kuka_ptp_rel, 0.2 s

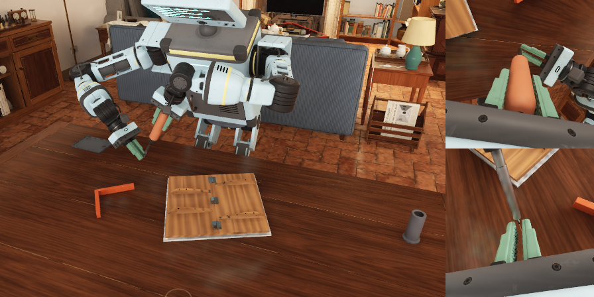R joints 87 60 -77 117 -85 44 -36, 455 -141 67, 12 71 -69, 99 -17 0, 9. L joints 119 22 -81 98 -77 72 76, 472 -39 224, -8 -48 -87, 2 -87 48, 32. Torso joints 379. Base. Camera 1484 552 784, -82 -29 -50, -34 94 1

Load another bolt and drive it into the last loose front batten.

R: PTP_REL {A1 0.20, A2 1.12, A3 0.24, A4 0.54, A5 0.61, A6 0.87, A7 -0.30}
R: GRIP(9.6)
L: PTP_REL {A1 0.39, A2 0.50, A3 0.45, A4 -0.07, A5 0.63, A6 0.63, A7 -0.38}
L: GRIP(0.4)
